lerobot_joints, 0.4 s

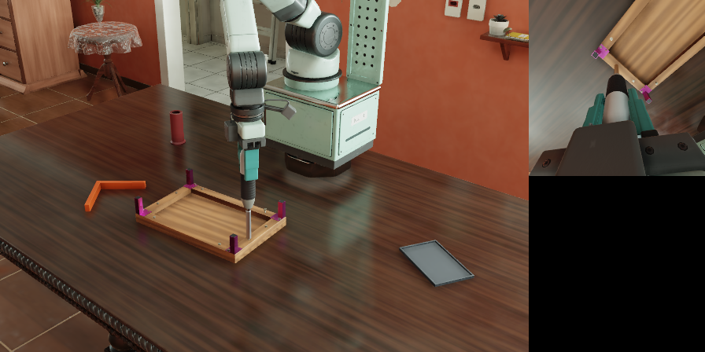R joints 8 45 41 102 -39 48 84, 460 150 200, 0 0 -100, -53 -85 0, 32. Camera 1365 983 815, -67 -58 -46, -65 76 0
{"j1.pos": 7.8, "j2.pos": 45.4, "j3.pos": 41.4, "j4.pos": 101.6, "j5.pos": -38.8, "j6.pos": 48.3, "j7.pos": 84.0, "grip.pos": 34}

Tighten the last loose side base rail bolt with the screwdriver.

{"j1.pos": 7.7, "j2.pos": 45.6, "j3.pos": 41.1, "j4.pos": 101.9, "j5.pos": -39.2, "j6.pos": 47.5, "j7.pos": 84.3, "grip.pos": 0}
